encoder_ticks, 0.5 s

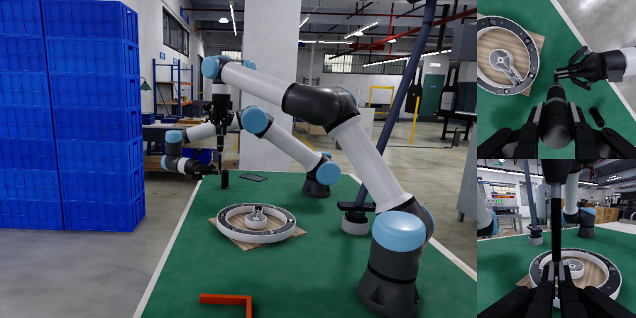R joints 0 56 52 18 60 0, 574 -161 174, -87 50 0, 50 87 0, 3. L joints 39 39 35 74 90 -91, 555 -150 363, 0 -1 -100, 77 -64 1, 29. Camera 462 1150 542, 1 -97 -23, -100 -2 3
2053,2690,2641,2257,2728,2049,3,2489,2491,2446,2889,3071,1014,29

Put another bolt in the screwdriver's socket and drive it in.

2053,2692,2638,2256,2729,2049,18,2489,2490,2446,2888,3070,1014,0
